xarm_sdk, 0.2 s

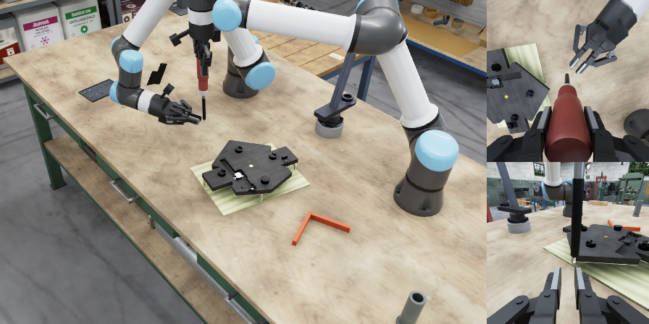R 426 -257 103, -51 85 -15, 86 52 1, 15. L 414 -219 314, -1 0 -100, -37 -93 0, 36. Camera 1241 849 1063, -53 -55 -64, -74 67 4
right.set_servo_cartesian([425.9, -257.4, 102.9, 177.1, -81.5, 124.0])
right.set_gripper_position(149)
left.set_servo_cartesian([413.9, -218.7, 314.5, 179.8, 0.3, -21.8])
left.set_gripper_position(362)

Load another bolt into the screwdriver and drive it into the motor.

right.set_servo_cartesian([431.6, -285.6, 104.3, 154.6, -79.4, 150.7])
left.set_servo_cartesian([417.3, -192.0, 316.8, 179.8, 0.3, -21.8])
left.set_gripper_position(265)
